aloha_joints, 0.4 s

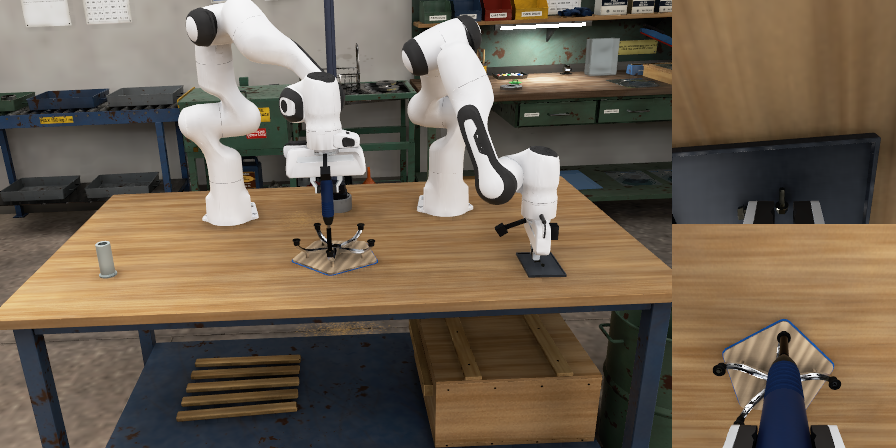R joints 13 10 23 121 -5 50 40, 518 -24 1000, 0 0 -100, 0 -100 0, 31. L joints 27 35 -40 135 54 27 -156, 510 525 790, 0 0 -100, -99 14 0, 11. Camera 2078 5 1493, -93 -1 -36, 1 100 -4
[0.479, 0.610, -0.703, 2.359, 0.943, 0.476, -2.723, 0.14, 0.235, 0.179, 0.407, 2.110, -0.093, 0.864, 0.694, 0.39]

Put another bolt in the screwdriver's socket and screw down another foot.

[0.479, 0.610, -0.703, 2.359, 0.943, 0.477, -2.723, 0.14, 0.236, 0.186, 0.406, 2.113, -0.096, 0.858, 0.696, 0.00]
